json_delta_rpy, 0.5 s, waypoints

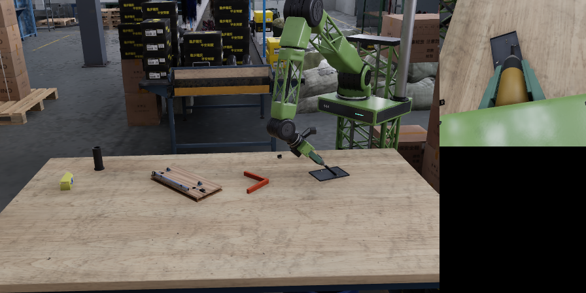R 612 247 92, -68 24 -69, 32 95 0, 34. Base. Camera 1980 1373 845, -56 -74 -37, -79 61 -3

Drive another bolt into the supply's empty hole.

{"arm": {"position": {"x": -18.8, "y": 5.0, "z": -0.5}, "rotation": {"roll": -0.3, "pitch": -0.7, "yaw": 0.0}, "grip": 0.23}, "base": {"forward": -0.6, "left": 0.4, "turn_left": 0.0}}
